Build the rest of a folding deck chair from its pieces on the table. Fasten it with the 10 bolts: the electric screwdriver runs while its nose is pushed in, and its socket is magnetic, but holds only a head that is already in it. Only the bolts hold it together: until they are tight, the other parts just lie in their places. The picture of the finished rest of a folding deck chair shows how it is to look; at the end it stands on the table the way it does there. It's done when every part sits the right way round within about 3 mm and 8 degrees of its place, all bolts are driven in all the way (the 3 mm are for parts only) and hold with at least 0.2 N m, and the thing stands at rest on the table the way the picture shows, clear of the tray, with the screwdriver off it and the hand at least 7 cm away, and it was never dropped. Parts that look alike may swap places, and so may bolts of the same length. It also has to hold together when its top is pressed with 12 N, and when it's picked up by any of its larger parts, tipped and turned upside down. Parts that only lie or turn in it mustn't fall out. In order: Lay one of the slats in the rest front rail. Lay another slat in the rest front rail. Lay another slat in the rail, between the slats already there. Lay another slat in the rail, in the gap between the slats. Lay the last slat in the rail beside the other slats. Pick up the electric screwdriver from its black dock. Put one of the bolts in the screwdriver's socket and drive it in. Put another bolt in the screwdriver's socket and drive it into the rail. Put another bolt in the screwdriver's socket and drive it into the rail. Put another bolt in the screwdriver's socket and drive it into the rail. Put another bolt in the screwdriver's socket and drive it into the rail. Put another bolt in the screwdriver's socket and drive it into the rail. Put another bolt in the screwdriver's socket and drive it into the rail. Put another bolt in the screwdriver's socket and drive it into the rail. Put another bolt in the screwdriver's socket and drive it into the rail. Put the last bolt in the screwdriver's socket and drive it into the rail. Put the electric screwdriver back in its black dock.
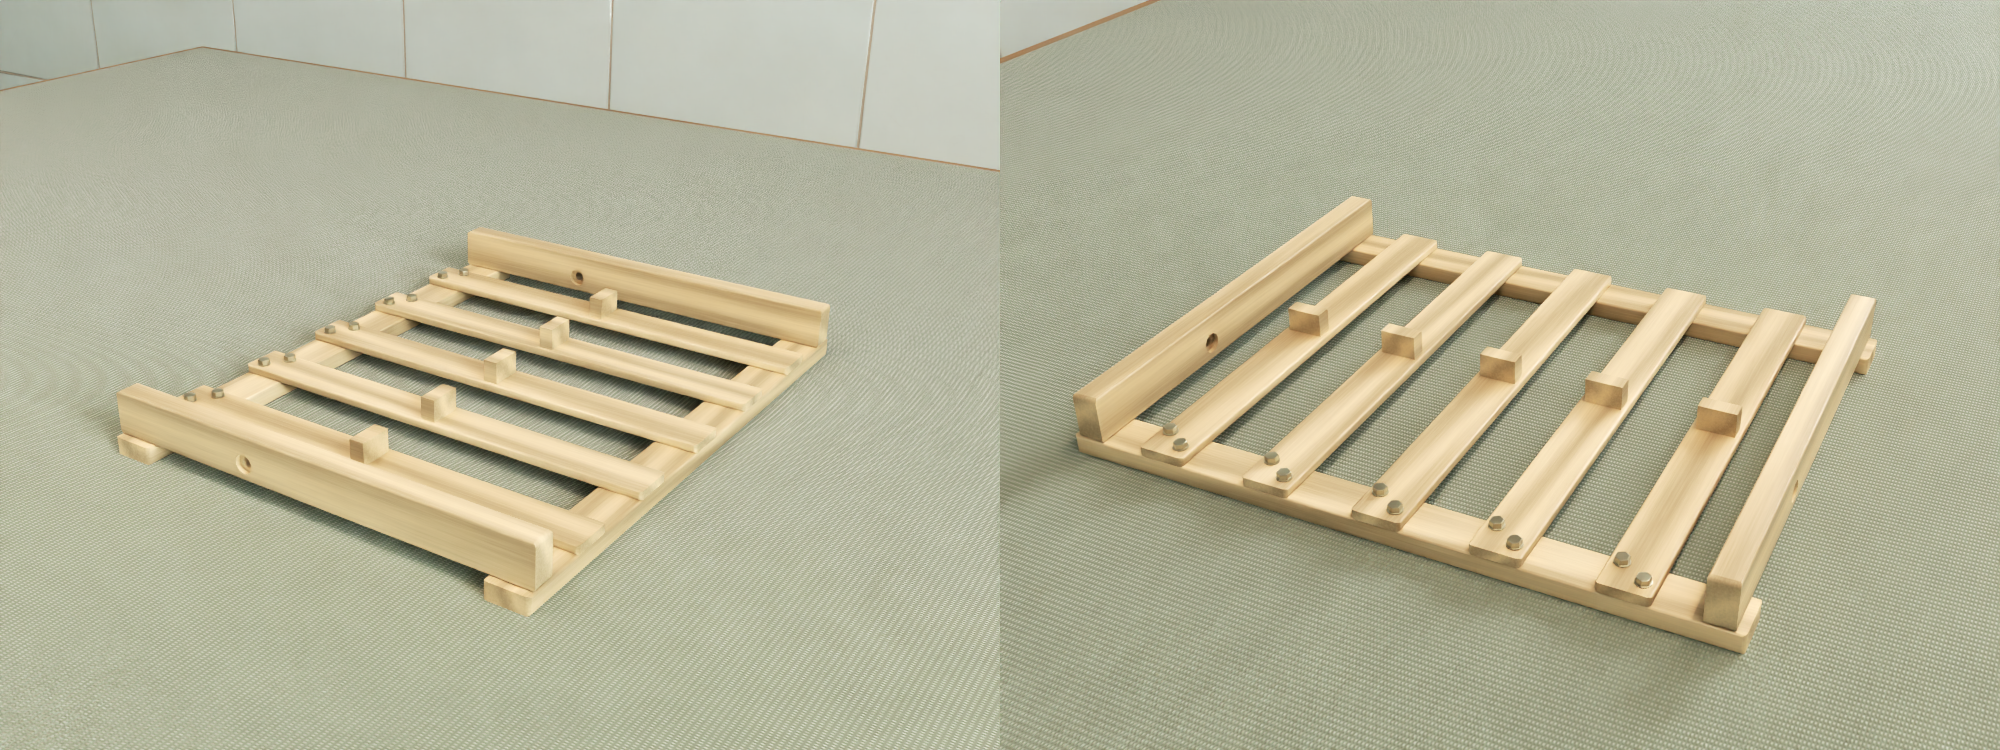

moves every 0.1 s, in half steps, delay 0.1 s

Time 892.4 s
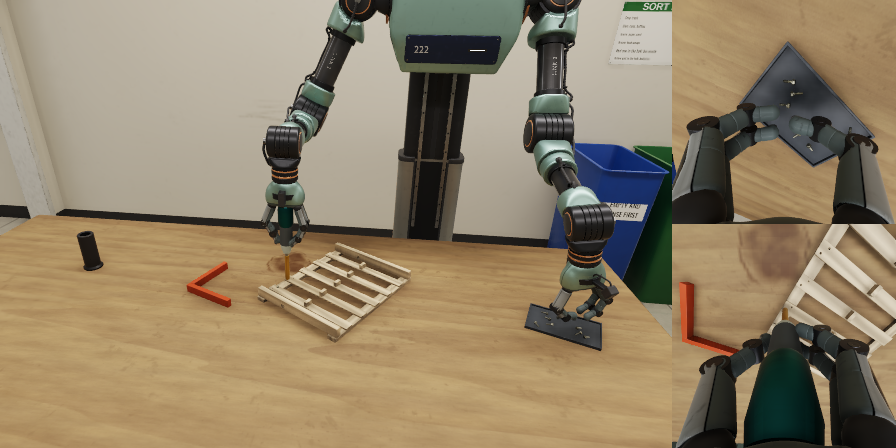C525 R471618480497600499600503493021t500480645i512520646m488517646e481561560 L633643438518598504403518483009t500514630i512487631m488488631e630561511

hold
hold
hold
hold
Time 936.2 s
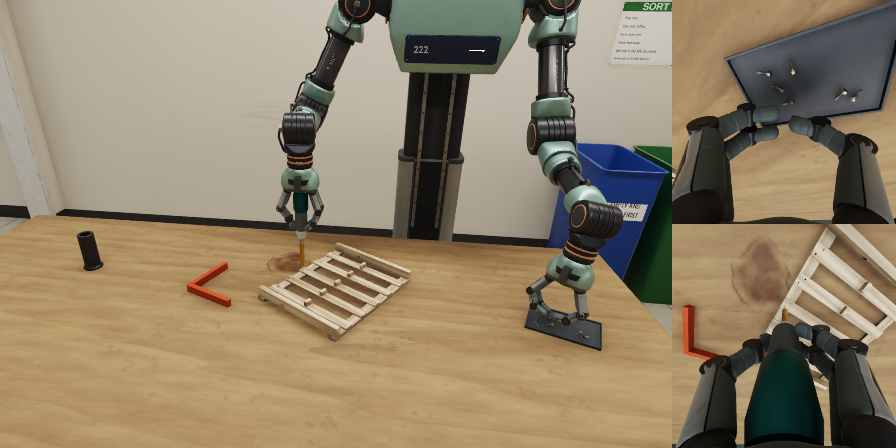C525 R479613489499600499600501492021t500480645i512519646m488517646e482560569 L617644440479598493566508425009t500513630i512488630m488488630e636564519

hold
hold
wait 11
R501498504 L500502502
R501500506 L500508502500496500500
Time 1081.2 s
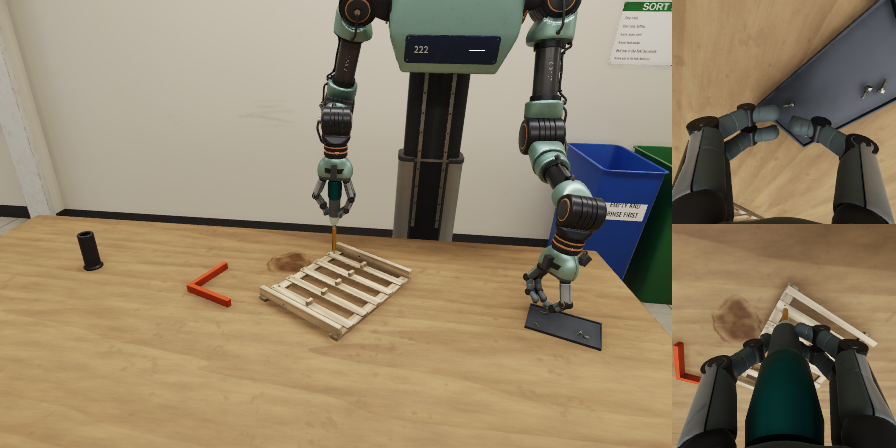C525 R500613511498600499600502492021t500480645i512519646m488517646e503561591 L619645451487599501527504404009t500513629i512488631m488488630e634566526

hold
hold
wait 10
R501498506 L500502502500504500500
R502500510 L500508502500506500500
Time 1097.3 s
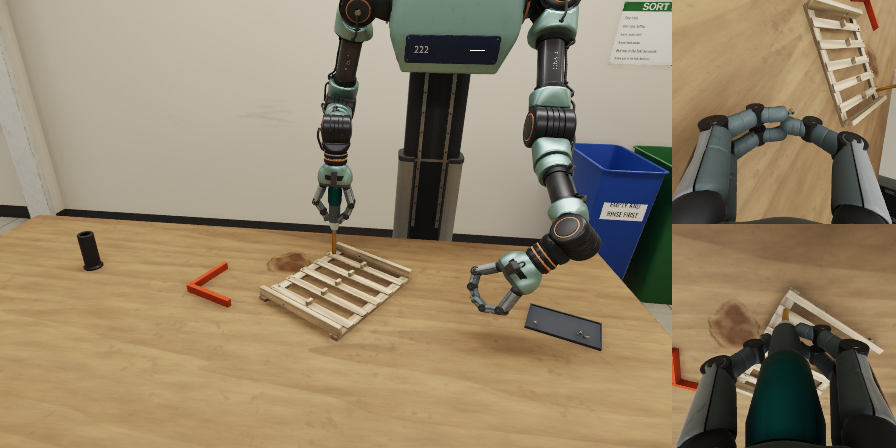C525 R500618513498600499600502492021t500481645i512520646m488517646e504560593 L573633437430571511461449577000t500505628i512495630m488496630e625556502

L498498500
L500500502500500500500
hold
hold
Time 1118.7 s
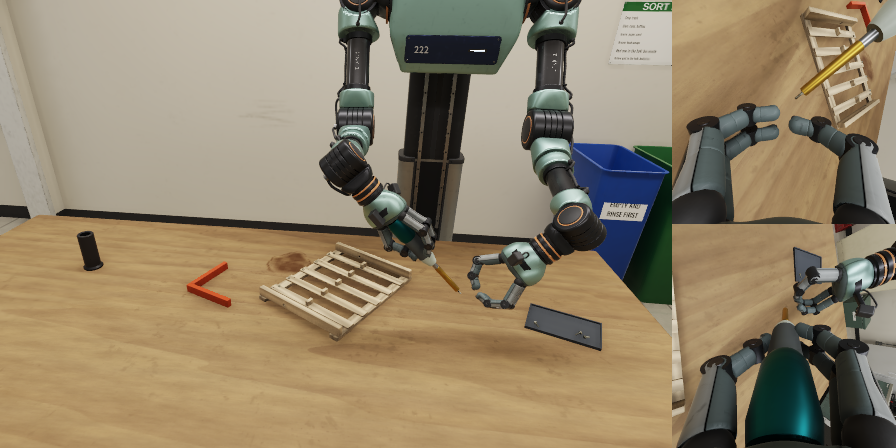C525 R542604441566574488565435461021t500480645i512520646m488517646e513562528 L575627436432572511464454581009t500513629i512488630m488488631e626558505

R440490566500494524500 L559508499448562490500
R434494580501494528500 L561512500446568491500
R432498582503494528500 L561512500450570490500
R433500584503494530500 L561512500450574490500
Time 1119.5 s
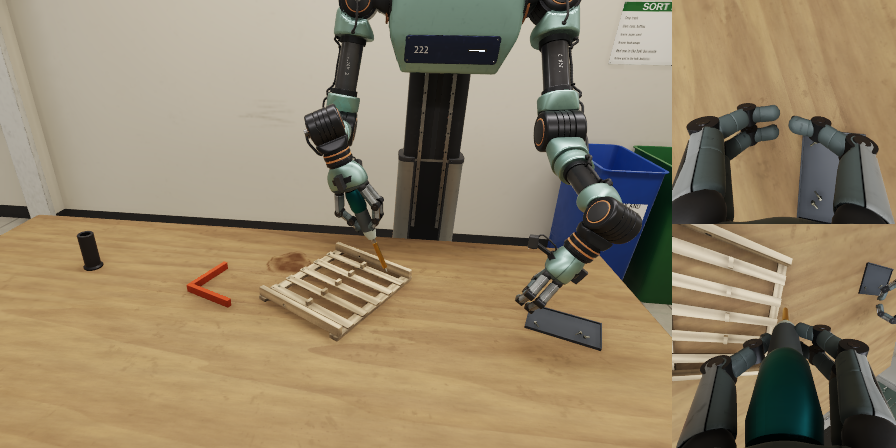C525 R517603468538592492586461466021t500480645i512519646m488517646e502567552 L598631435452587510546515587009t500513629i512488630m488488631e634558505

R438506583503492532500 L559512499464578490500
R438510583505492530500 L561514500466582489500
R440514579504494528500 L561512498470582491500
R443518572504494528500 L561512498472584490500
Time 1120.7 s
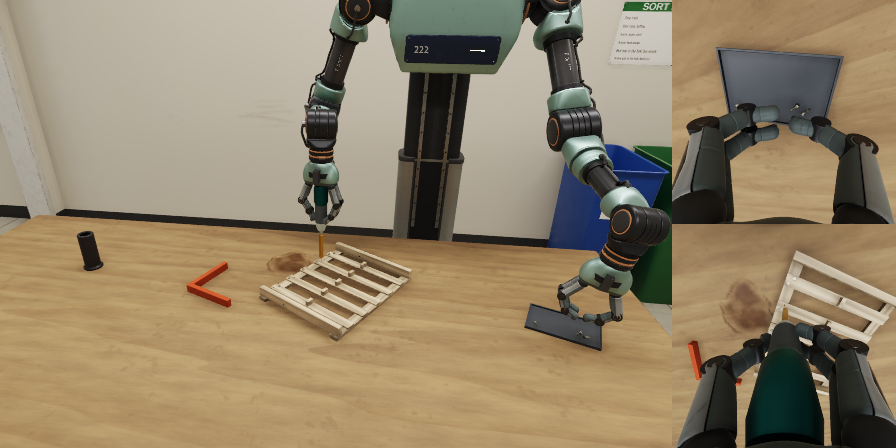C525 R491613501498600499597501475021t500481645i512520646m488517646e491562581 L630640434482598508586519453009t500513629i512488630m488488631e641556503

R502496502
L500498502
hold
hold
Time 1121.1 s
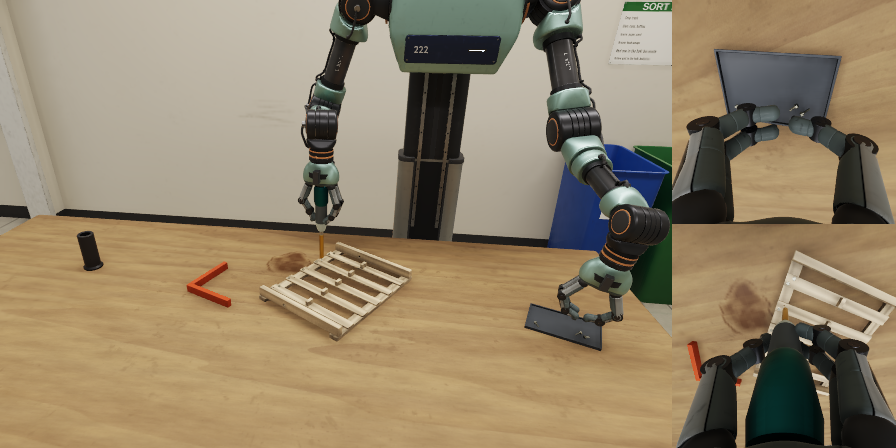C525 R491613501498600499597501475021t500481645i512520646m488517646e492562581 L630640434483598508585518452009t500513629i512488630m488488631e641556503

hold
hold
hold
hold
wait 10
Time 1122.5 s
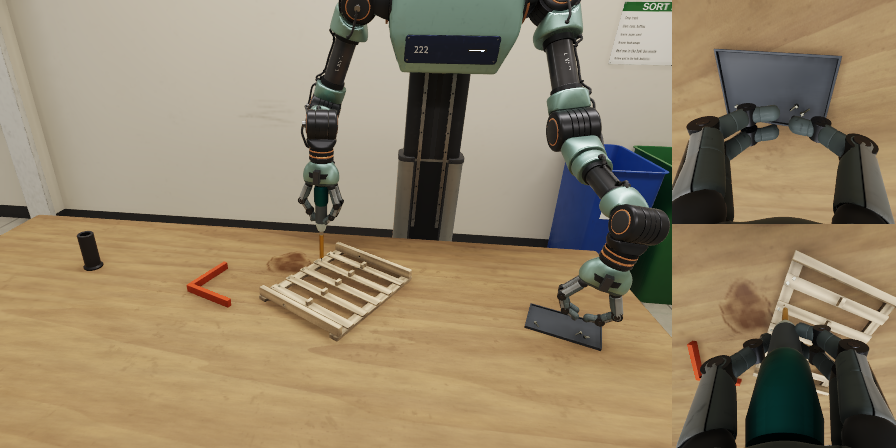C525 R491613501498600499597501475021t500481645i512520646m488517646e492562581 L630640434483598508586518452009t500513629i512488630m488488631e641556503

hold
hold
hold
hold
hold
hold
hold
hold
hold
Rm500484494
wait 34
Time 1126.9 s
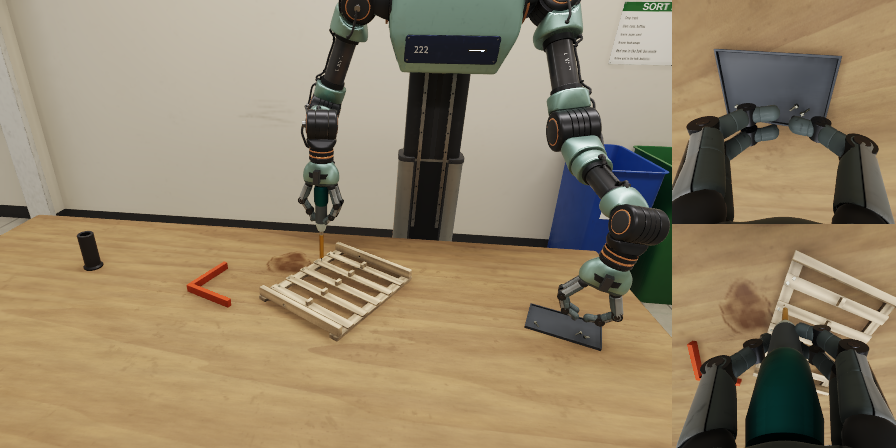C525 R491613501498600499597501475021t500481645i512520646m488517646e492562581 L630640434483598508586518452009t500513629i512488630m488488631e641556503

hold
hold
hold
hold
Rt500522490
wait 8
R501498506 L500500502500492500500
R500500510 L500502502500484500500
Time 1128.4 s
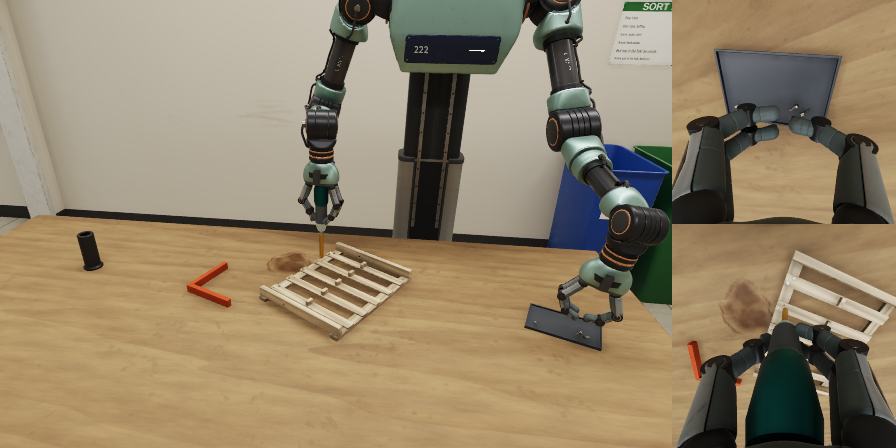C525 R491613501498600499597501475021t500480645i512519646m488517646e492562581 L630640434483598508586518452009t500513629i512488630m488488631e641556503

R500500512 L502506502500472500500
R502500510 L502506502500464500500
R501500506 L502508502500462500500
L502508502500460500500
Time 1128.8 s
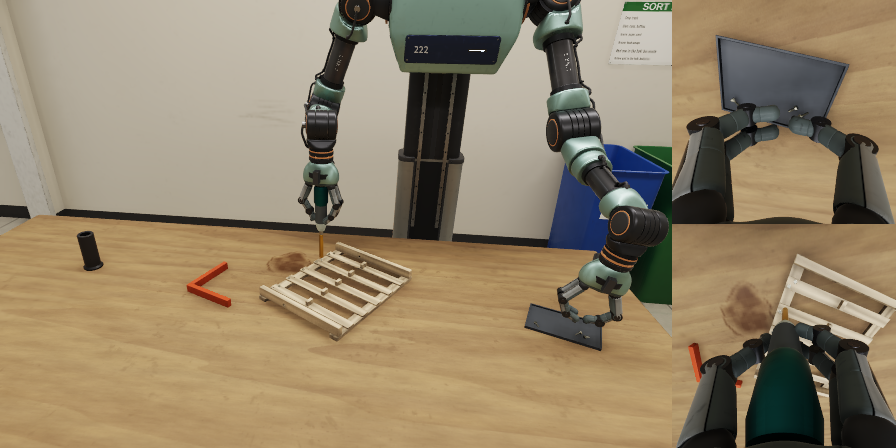C525 R491614502498600499597501475021t500480645i512519646m488517646e491561583 L630641434482598505592519464009t500513629i512488630m488488631e641557505

R500500502 L500508502500460500500
R501498504 L500508502498460500500
R501498504 L500508502500460500500
R498498502 L502508502500464500500
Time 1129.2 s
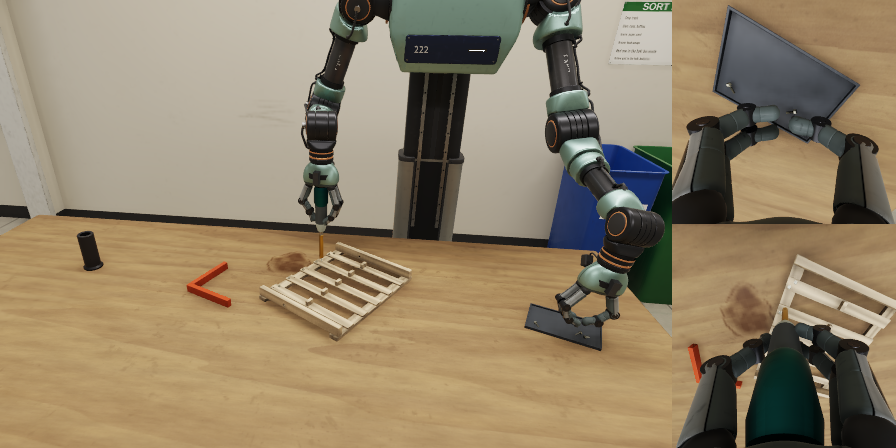C525 R491614503498600499597501475021t500480645i512519646m488517646e491561583 L630643434481598500598518491009t500513629i512488630m488488631e642559507

R500498498 L502512500500470500500
R502498498 L502516502498480500500
L500514502500490500500
R503498504 L498512502500496500500
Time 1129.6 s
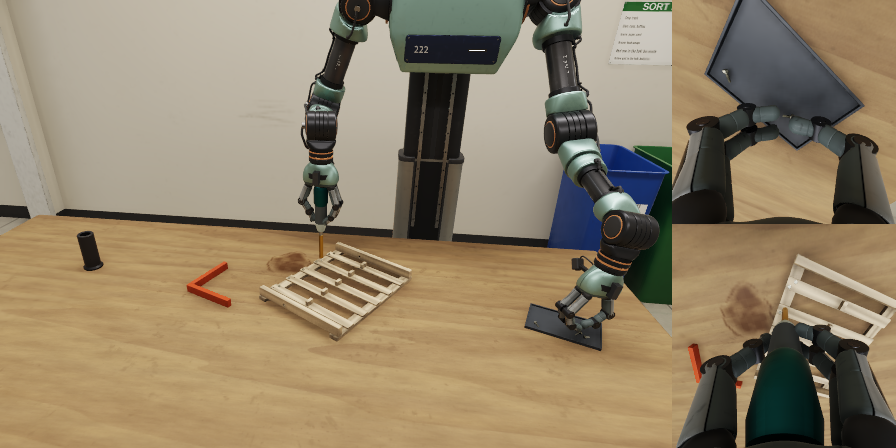C525 R491614502498600499597501475021t500480645i512519646m488517646e491561583 L630646433482598495597519516009t500513629i512488630m488488631e642559509

L496506499
R501496506 L493500497
R499496504 L491498497
R498498502 L489498498
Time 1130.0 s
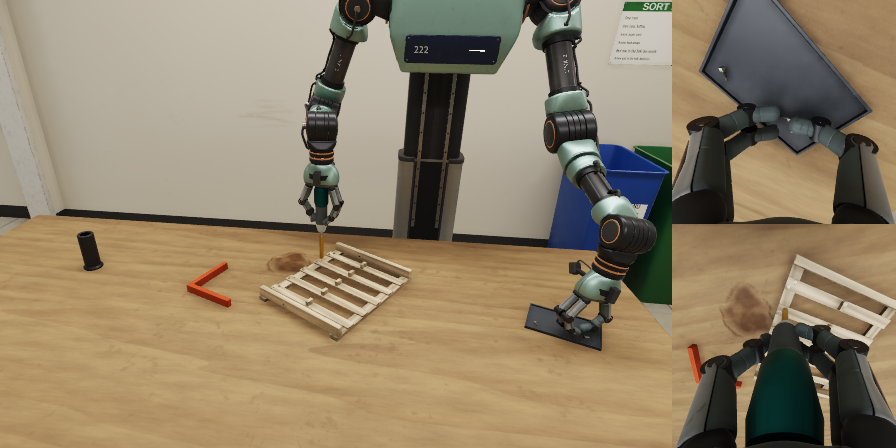C525 R491614503498600499597501475021t500480645i512519646m488517646e491561583 L629648433482598495597519518009t500513629i512488630m488488631e641559507

L489498496
R502500502 L489498496
L493496497
L498492498
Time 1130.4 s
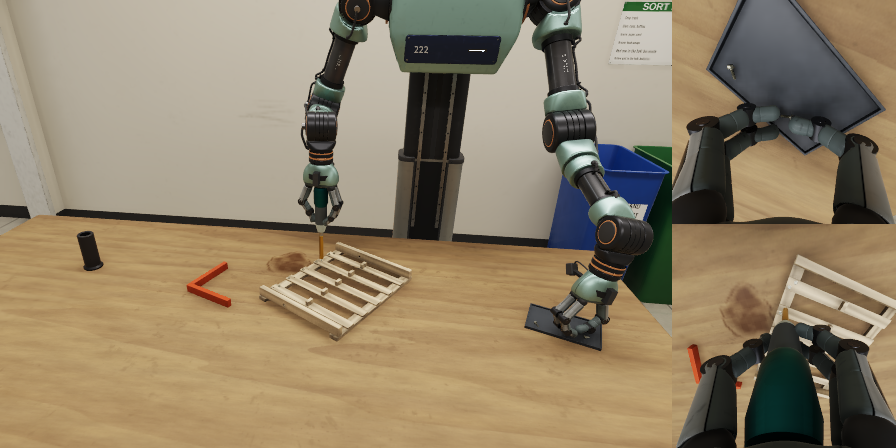C525 R491615503498600499597501475021t500480645i512519646m488517646e491561583 L627648432482598495597519518009t500513629i512488630m488488631e639558506

L502484502
L505478505
L509476507
L509478509
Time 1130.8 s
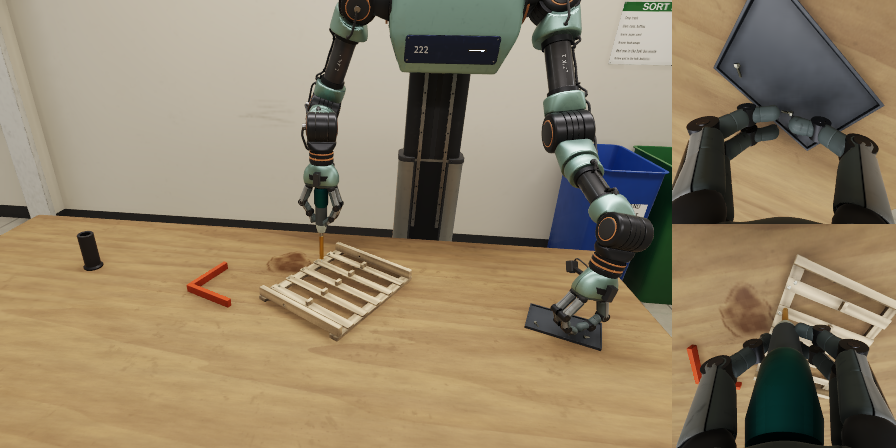C525 R491615503498600499597501475021t500480645i512519646m488517646e492561583 L627646432482598495597519517009t500513629i512488630m488488631e640559507

hold
hold
L500498502
hold
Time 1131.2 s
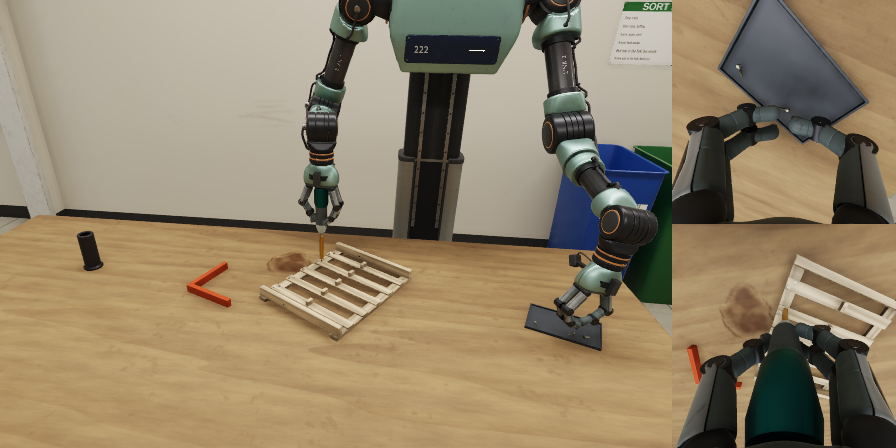C525 R491615503498600499597501475021t500480645i512519646m488517646e492561583 L628643432482598495597518517009t500513629i512488630m488488631e641560509

hold
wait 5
R500500502t500520492i500482493m500487495
R500508502t500515495i500485495m500490497
R500516502t500511497i500488496m500493498
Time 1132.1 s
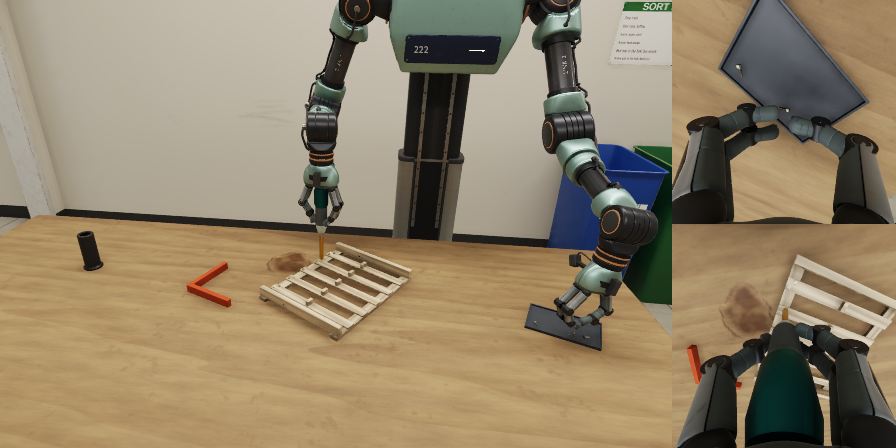C525 R491615503498600499597501475021t500480645i512519646m488517646e492561583 L628643432482598495597519517009t500513629i512488630m488488631e641560509

R500520502t500509497i500490496m500495498
R500520502t500508498i500492497m500496499
Rt500507498i500493498m500497499
Ri500495499
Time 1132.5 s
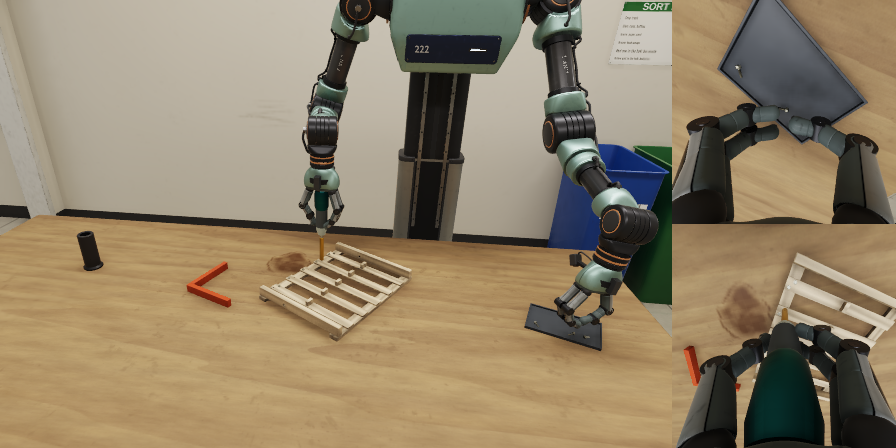C525 R491617502498600498597501475022t500480646i512520646m488517646e493562583 L628643433482598495597519517009t500513629i512488630m488488631e641559509

Rt500506498i500496500m500498500
hold
Rt500505499i500496500m500499500
Rt500507498i500495499m500497499
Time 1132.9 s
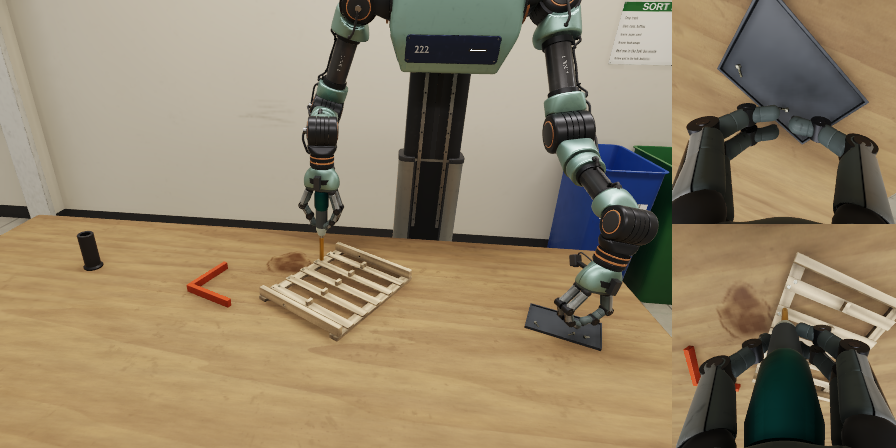C525 R491617502498600499597502475023t500479645i512520646m488518646e493562582 L628643432482598495597519517009t500513629i512488630m488488631e641559509

R499512506t500515495i500489497m500491497
R499510506t500522490i500483494m500485494
Rt500525489i500481493m500484494
Rt500524489
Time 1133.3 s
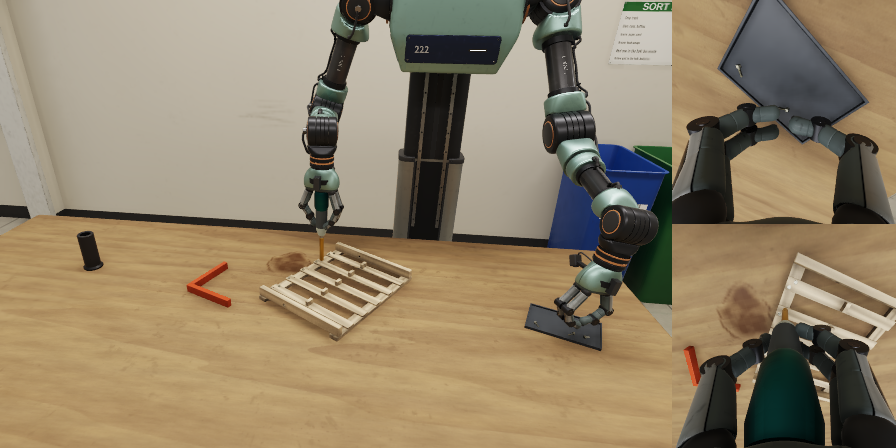C525 R491617502498600499597502475021t500480645i512520646m488517646e493562583 L628643432482598495597519517009t500513629i512488630m488488631e641559509

hold
R501508504
hold
hold
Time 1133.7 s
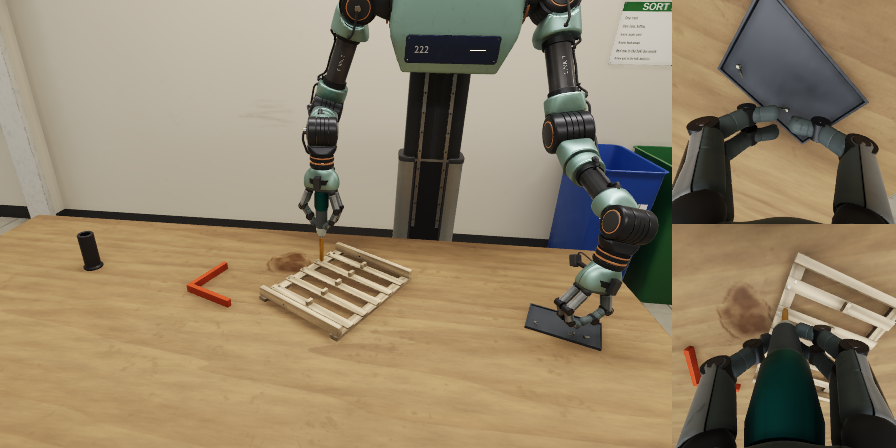C525 R491617502498600499597502475021t500480645i512520646m488517646e493562583 L628643432482598495597519517009t500513629i512488630m488488631e641560509

hold
hold
hold
hold
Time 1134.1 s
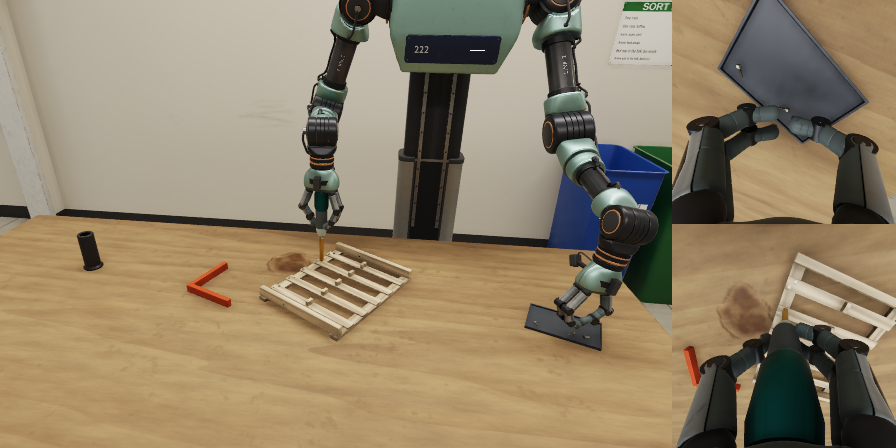C525 R491618502498600499597502475021t500480645i512520646m488517646e493562583 L628643432482598495597519517009t500513629i512488630m488488631e641560509

hold
R501508504
hold
hold
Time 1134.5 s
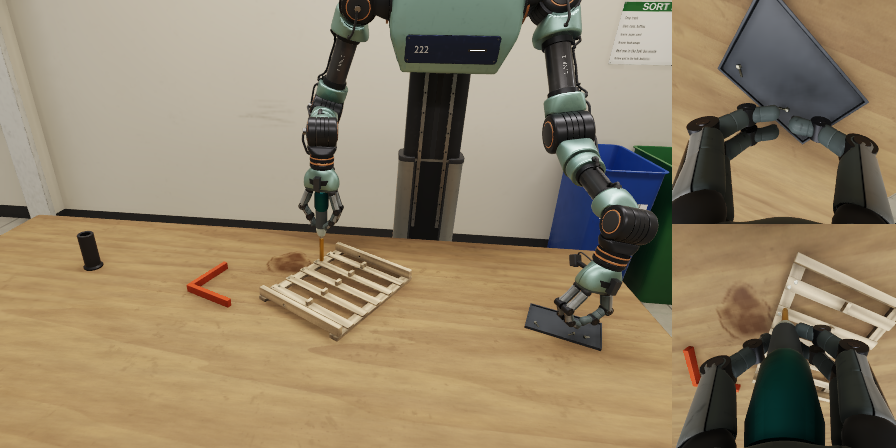C525 R491618502498600499597502475021t500480645i512520646m488517646e493562583 L628643432482598495597519517009t500513629i512488630m488488631e641560509

hold
hold
hold
R501508504
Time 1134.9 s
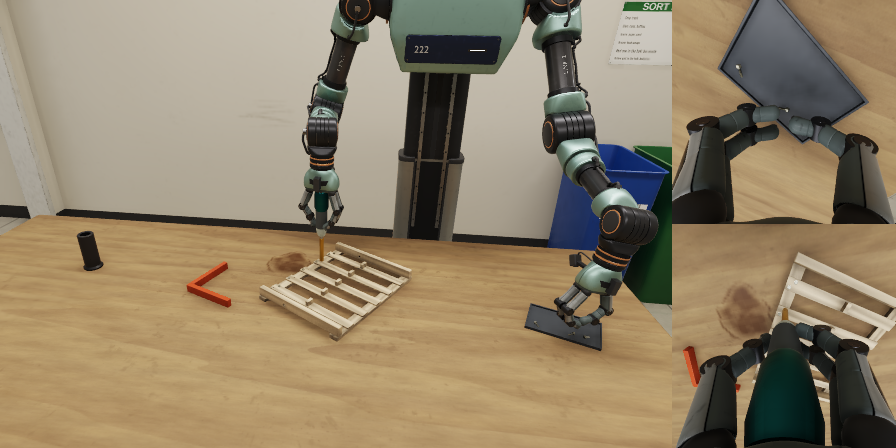C525 R491618502498600499597502475021t500480645i512520646m488517646e493562583 L628643432482598495597519517009t500513629i512488630m488488631e641560509

hold
hold
hold
hold
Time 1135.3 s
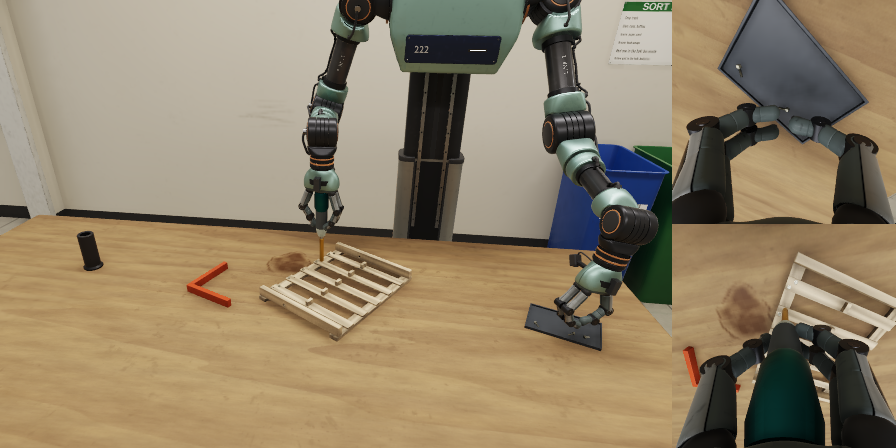C525 R491618502498600499597502475021t500480645i512520646m488517646e493562583 L628643432482598495597519517009t500513629i512488630m488488631e641560509

hold
R501508504i500481493
hold
hold
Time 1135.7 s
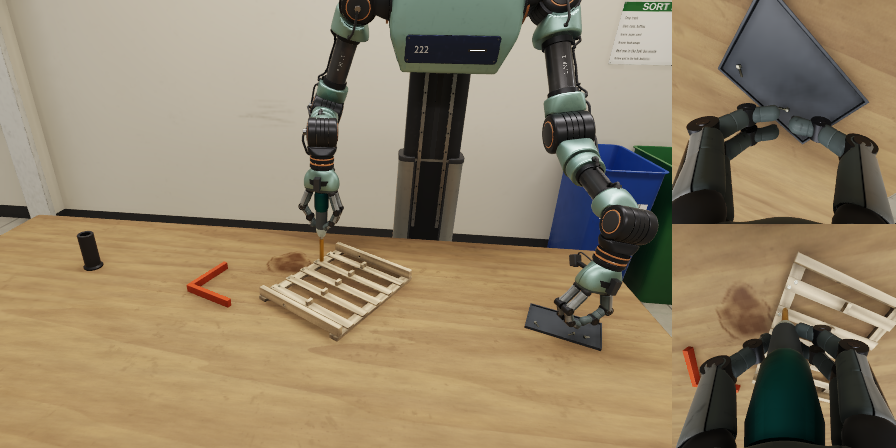C525 R491618502498600499597502475021t500480645i512520646m488517646e493562583 L628643432482598495597519517009t500513629i512488630m488488631e641560509

hold
hold
R501508504
hold
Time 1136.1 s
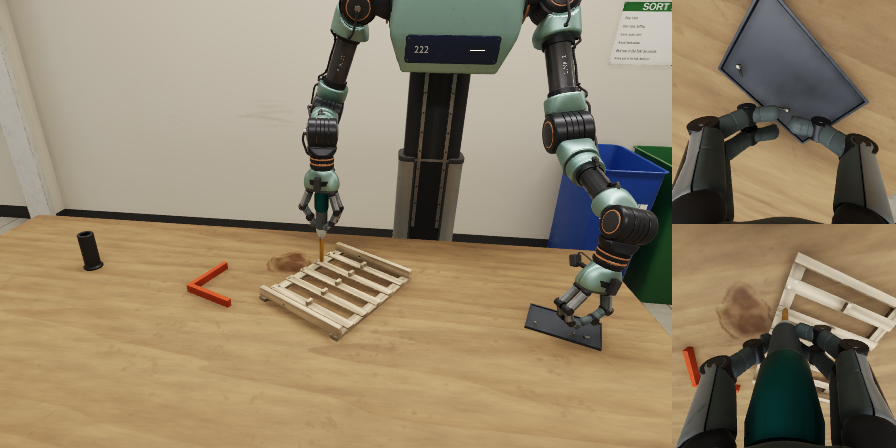C525 R491618502498600499597502475021t500480645i512520646m488517646e494562583 L628643432482598495597519517009t500513629i512488630m488488631e641560509

hold
R499508504
hold
hold
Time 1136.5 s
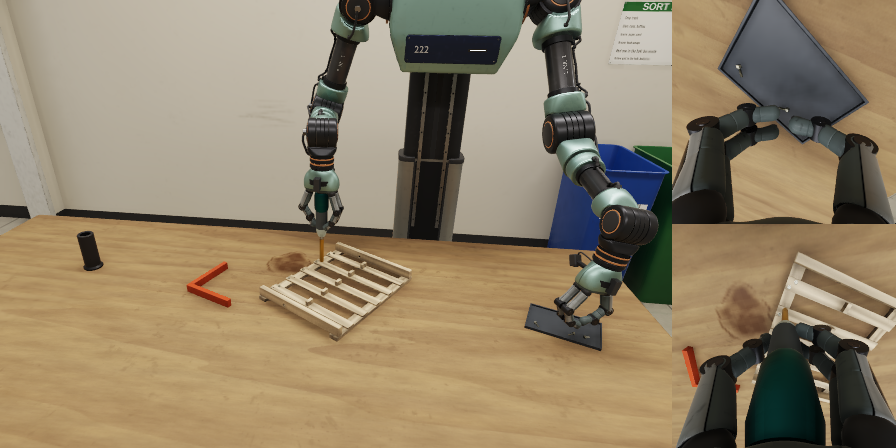C525 R491618502498600498597502475021t500480645i512520646m488517646e493562583 L628643432482598495597519517009t500513629i512488630m488488631e641559509

hold
hold
hold
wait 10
L498500500498508498500
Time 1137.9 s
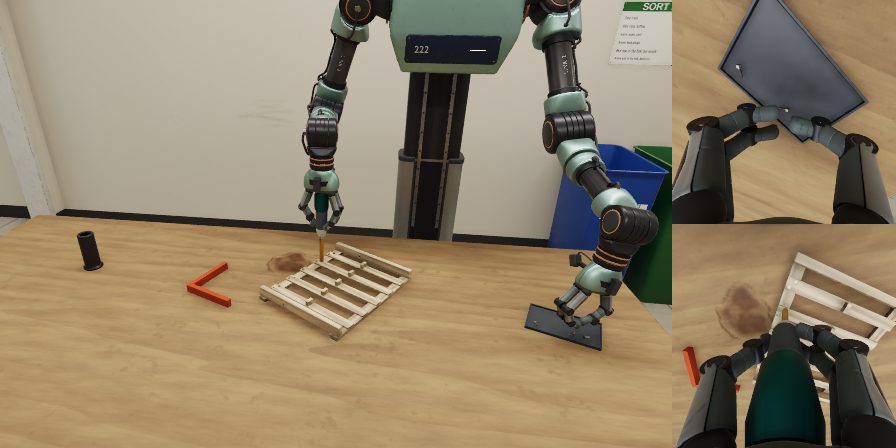C525 R491618502498600498597501475021t500480645i512520646m488517646e493562583 L628643432482598495597519517009t500513629i512488630m488488631e641559509

L498502500496516499500
L496502499493524497500
L496504499491530497500
L494504499489536496500
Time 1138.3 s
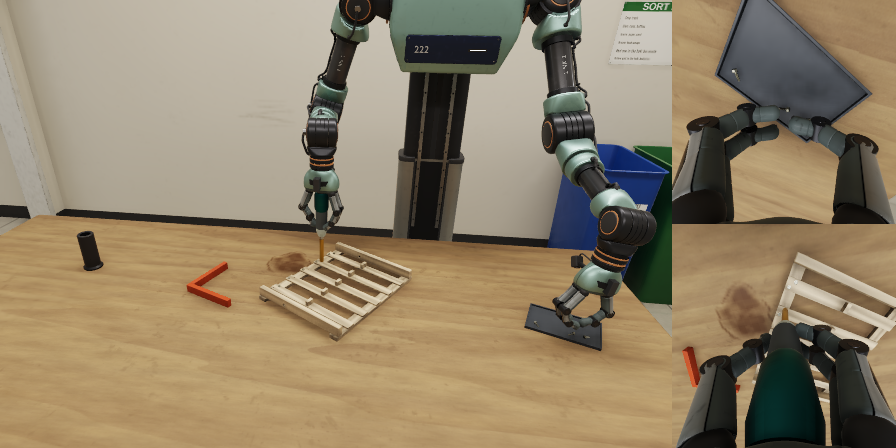C525 R491618502498600498597501475021t500480645i512520646m488517646e493562583 L627644432483598494598518505009t500513629i512488630m488488631e641560509

L494504499489536496500
L494504499489536498500
L494504499489536498500
L494506501489536496500
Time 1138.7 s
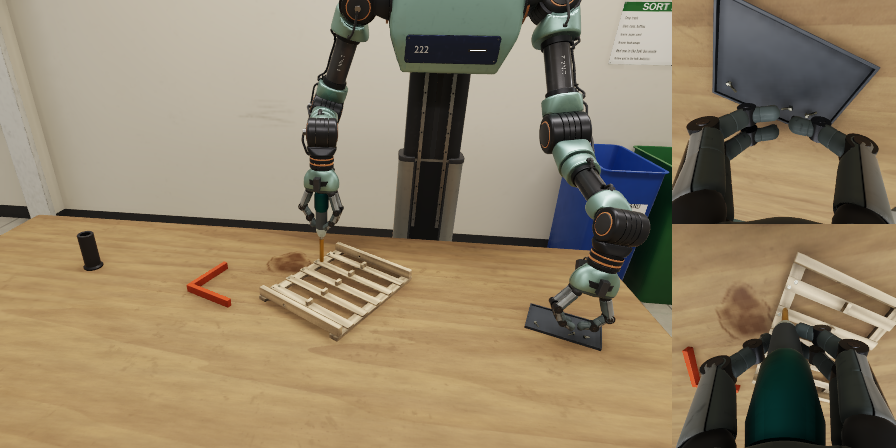C525 R491618502498600498597501475021t500480645i512520646m488517646e493562583 L627645432483598492597515481009t500513629i512488630m488488631e640560510

L494504499489536496500
L494504499489536498500
L496506499491532497500
L496510501493524497500
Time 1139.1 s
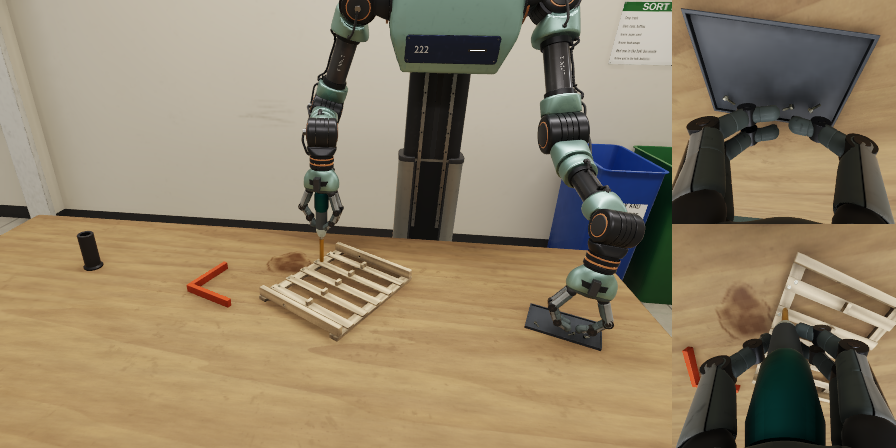C525 R491618502498600498597501475021t500480645i512520646m488517646e493562583 L626647431482598488588510453009t500513629i512488630m488488631e639560511

L498512498496516499500
L498510500
L500506500
hold
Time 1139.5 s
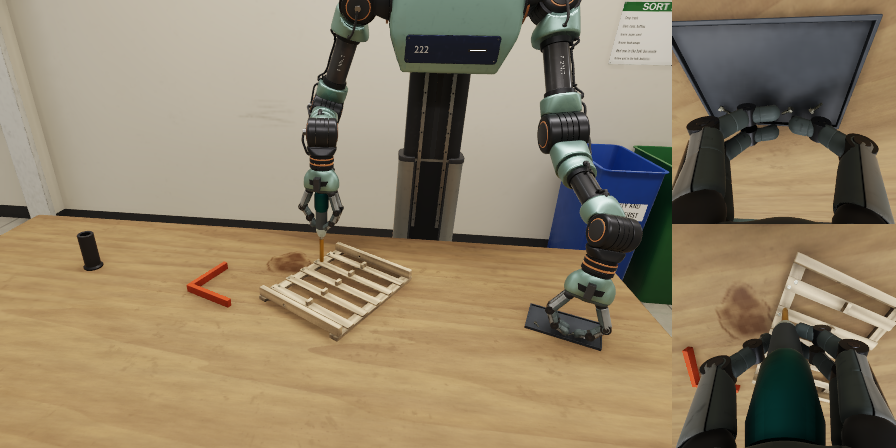C525 R491618502498600498597501475021t500480645i512520646m488517646e493562583 L625649431482598488583508445009t500513629i512488630m488488631e638560510

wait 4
L498500502
hold
L498502502
L500504500
